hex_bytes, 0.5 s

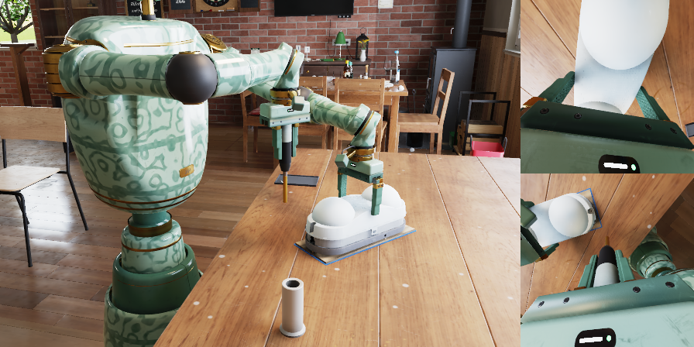R 54 297 1026, 0 100 0, -87 0 -49, 30. L 243 443 1056, 0 100 0, -54 0 84, 107. Base. Camera 542, -1 32 95, 100 2 0

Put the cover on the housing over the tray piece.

800800800800800800FFF7FB7F38208008008001DC800800800
